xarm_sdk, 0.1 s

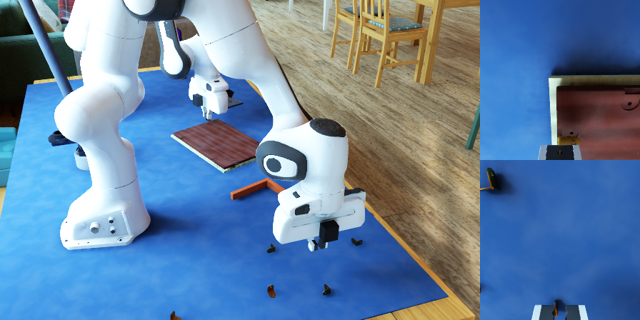R 459 -681 76, 0 0 -100, 100 2 0, 9. L 414 146 44, -6 -3 -100, 33 -94 1, 0. Camera 60 -1442 758, 25 84 -49, 96 -29 -2
right.set_servo_cartesian([459.4, -680.9, 76.5, -179.8, -0.2, 91.1])
right.set_gripper_position(93)
left.set_servo_cartesian([413.6, 146.3, 43.9, 179.3, 3.8, 19.3])
left.set_gripper_position(4)

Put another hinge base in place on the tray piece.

right.set_servo_cartesian([453.8, -723.0, 65.5, -180.2, -0.1, 96.1])
right.set_gripper_position(100)
left.set_servo_cartesian([413.6, 146.4, 40.9, 179.1, 3.8, 19.1])
left.set_gripper_position(2)
